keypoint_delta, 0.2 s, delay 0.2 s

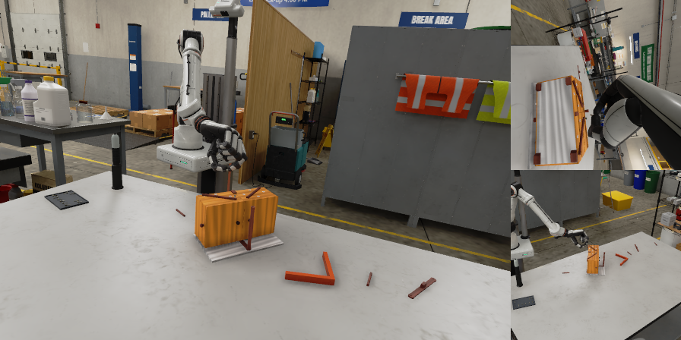R -65 293 906, 11 71 -69, 95 -29 -15, 0, tips 24 55 154, 26 77 156, 9 62 101, -14 57 89, -30 56 81. Base. Camera 503, 3 30 95, 100 -10 0

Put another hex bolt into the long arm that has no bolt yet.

R534499492531502504532505515t500501500i500499500m500500500r500500500l501500501
